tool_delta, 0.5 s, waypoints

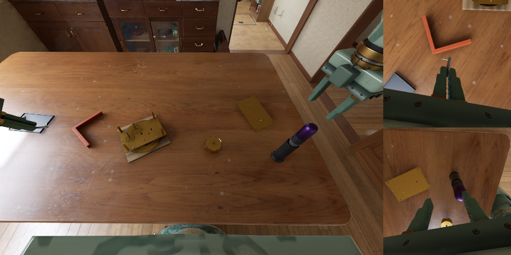R 344 284 270, 0 100 0, 25 0 -97, 56. L -527 394 281, 34 90 26, 35 14 -92, 5. Base. Head 0 55. Camera 534, 0 82 57, 100 0 0

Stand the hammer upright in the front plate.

R500500500500500500500 L591487514507474515495 B500500500
